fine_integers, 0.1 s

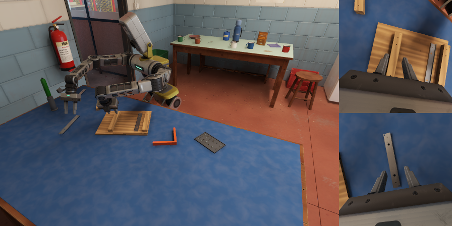R 655 -11 61, 38 33 -87, 65 -76 0, 48. L 467 208 87, -34 -35 -87, -73 68 1, 37. Base. Camera 873 1196 734, -56 -62 -55, -74 67 -1
65503,-1116,6094,-26936,-9927,-7233,4773,46689,20802,8672,10573,-24340,2684,3718,0,0,0

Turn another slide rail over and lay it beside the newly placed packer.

65408,-963,5694,-26936,-9927,-7233,4373,46689,20802,8672,10565,-24339,2688,3718,-17,2,0
